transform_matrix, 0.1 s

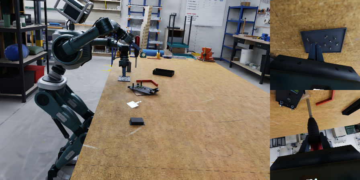R 488 -21 287, 78 14 -61, -17 99 0, 34. L 398 179 39, 5 -10 -99, 33 94 -8, 2. Base. Camera 434 -1713 511, 3 95 -30, 100 -1 6
right matrix: -0.598 -0.172 0.783 0.488 -0.106 0.985 0.135 -0.021 -0.794 -0.002 -0.608 0.287; gripper: 0.034
left matrix: -0.943 0.328 0.047 0.398 0.322 0.941 -0.101 0.179 -0.077 -0.080 -0.994 0.039; gripper: 0.002
base: 0.000 0.000 0.000

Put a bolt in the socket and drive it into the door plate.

right matrix: -0.597 -0.171 0.784 0.488 -0.106 0.985 0.135 -0.021 -0.795 -0.003 -0.606 0.288; gripper: 0.000
left matrix: -0.993 0.084 0.077 0.405 0.063 0.968 -0.244 0.168 -0.095 -0.238 -0.967 0.048; gripper: 0.000
